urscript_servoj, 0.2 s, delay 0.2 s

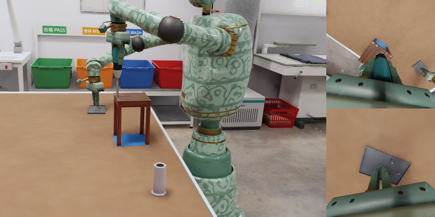R joints 81 34 -100 58 -112 82 -29, 564 -298 43, -6 2 -100, 51 -86 -5, 8. L joints 108 36 -85 96 -124 125 44, 490 168 355, 0 0 -100, 46 -89 0, 34. Torso joints 330. Base. Camera 620 1620 588, -21 -94 -28, -98 21 5
servoj([1.4100, 0.5913, -1.7504, 1.0209, -1.9631, 1.4267, -0.5044]) # right
rq_move(236) # right
servoj([1.8904, 0.6322, -1.4773, 1.6773, -2.1586, 2.1903, 0.7732]) # left
rq_move(176) # left
set_torso([0.330])
set_base([0.000, 0.000, 0.0000])

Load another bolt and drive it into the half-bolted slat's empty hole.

servoj([1.3935, 0.5431, -1.7008, 0.8990, -1.9530, 1.5496, 0.1072]) # right
rq_move(234) # right
servoj([1.8900, 0.6323, -1.4784, 1.6774, -2.1595, 2.1899, 0.7730]) # left
rq_move(255) # left
